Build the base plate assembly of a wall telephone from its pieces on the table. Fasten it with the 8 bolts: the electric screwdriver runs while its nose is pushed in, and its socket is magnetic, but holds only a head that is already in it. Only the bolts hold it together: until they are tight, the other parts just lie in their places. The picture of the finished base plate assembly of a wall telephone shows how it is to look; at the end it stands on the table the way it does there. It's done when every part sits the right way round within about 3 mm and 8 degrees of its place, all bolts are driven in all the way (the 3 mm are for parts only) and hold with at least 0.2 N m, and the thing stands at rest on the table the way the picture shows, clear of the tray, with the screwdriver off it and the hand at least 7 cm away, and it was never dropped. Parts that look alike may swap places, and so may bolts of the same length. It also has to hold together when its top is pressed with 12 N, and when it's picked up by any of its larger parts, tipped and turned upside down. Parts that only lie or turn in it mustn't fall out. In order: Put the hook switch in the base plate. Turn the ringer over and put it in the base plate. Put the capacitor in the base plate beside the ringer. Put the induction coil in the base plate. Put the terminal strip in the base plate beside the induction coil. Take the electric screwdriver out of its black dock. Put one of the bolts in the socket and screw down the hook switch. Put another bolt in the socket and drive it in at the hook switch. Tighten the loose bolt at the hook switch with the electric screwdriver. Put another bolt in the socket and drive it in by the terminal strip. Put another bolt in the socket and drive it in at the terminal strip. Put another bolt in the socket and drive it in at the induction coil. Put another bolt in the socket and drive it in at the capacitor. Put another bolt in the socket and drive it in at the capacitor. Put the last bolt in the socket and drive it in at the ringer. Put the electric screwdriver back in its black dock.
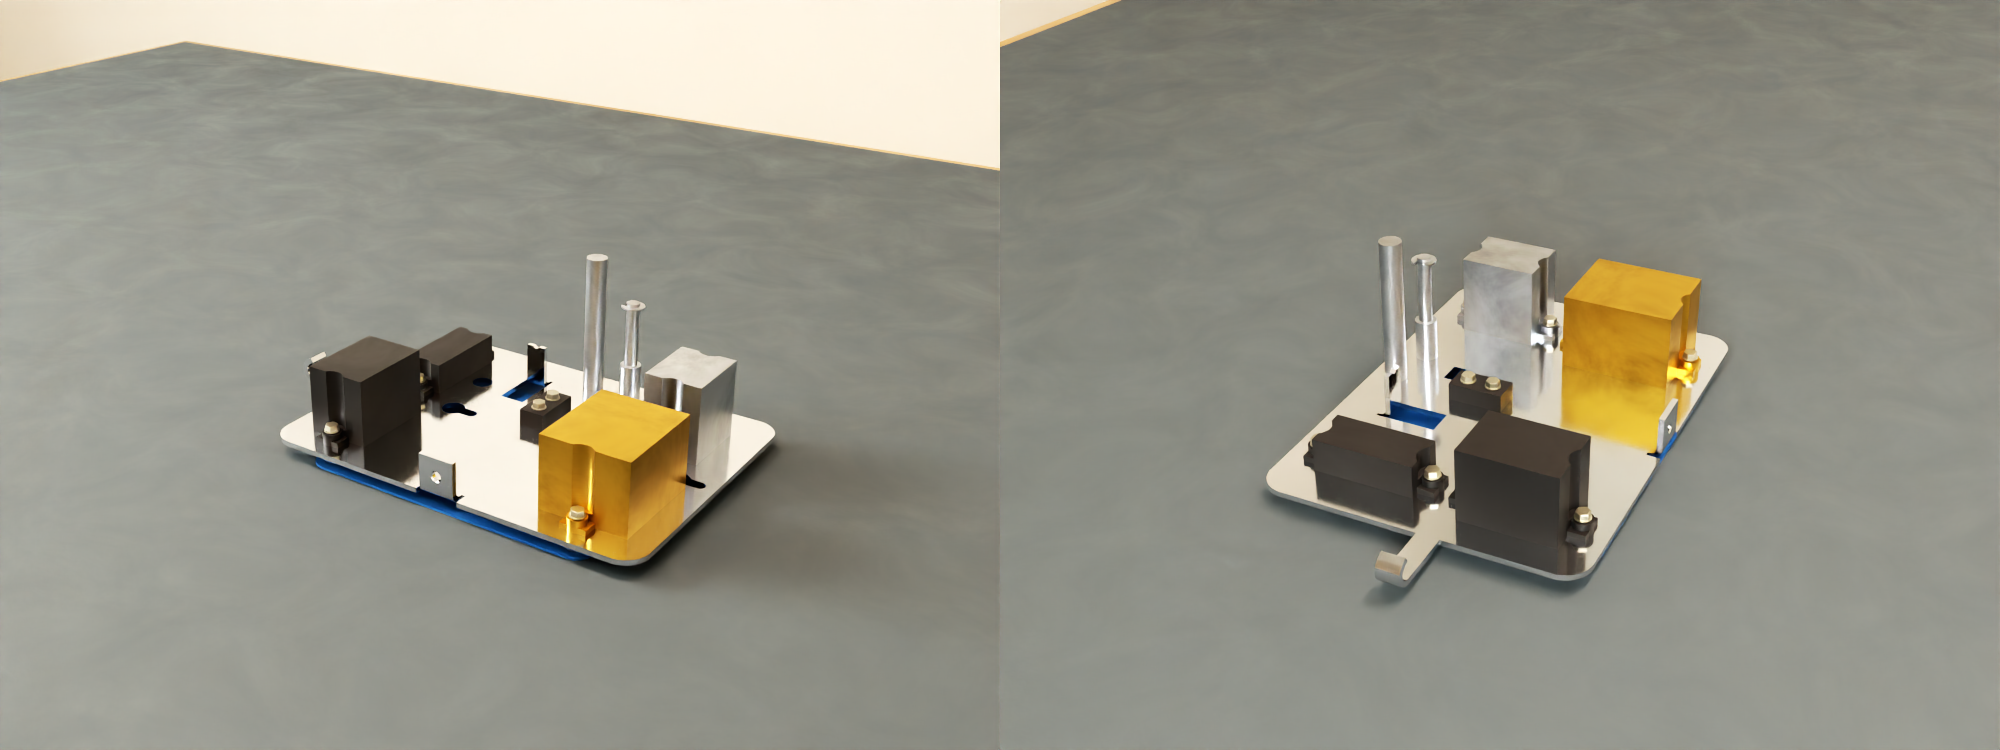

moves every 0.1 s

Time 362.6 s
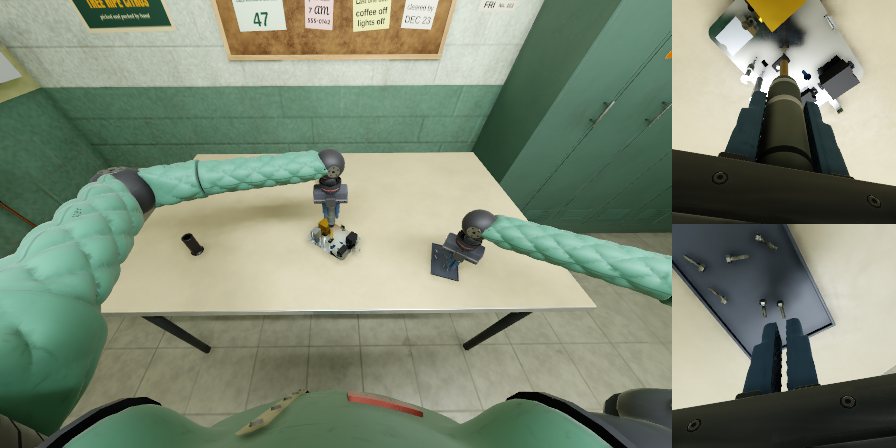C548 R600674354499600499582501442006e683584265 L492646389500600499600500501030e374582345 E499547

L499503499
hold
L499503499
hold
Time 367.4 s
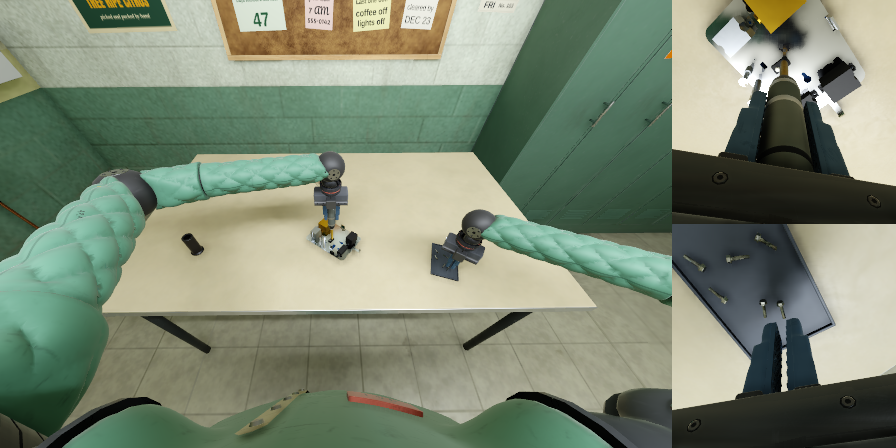C548 R600674354499600499582501442006e683585266 L493648390500600500600500501030e375583345 E499547

L498504498
hold
hold
L499503499
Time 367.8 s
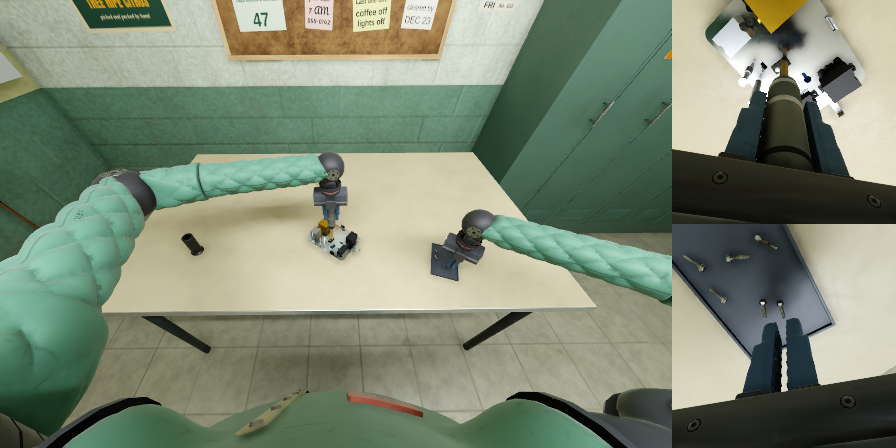C547 R600674354499600499582501442006e683585266 L492648390501600500600499501030e374583345 E499547

hold
hold
L499503498
Le536647451
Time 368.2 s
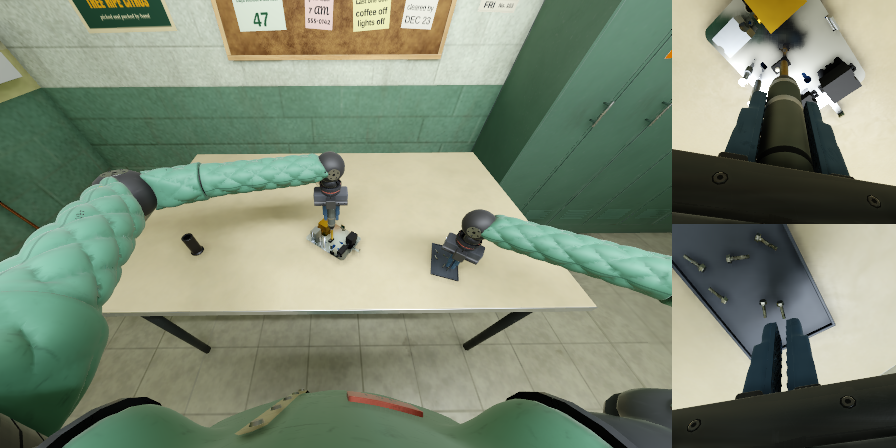C548 R600674354498600499582501442006e683585266 L493648390500600499600500501030e374583345 E499547

hold
hold
hold
hold
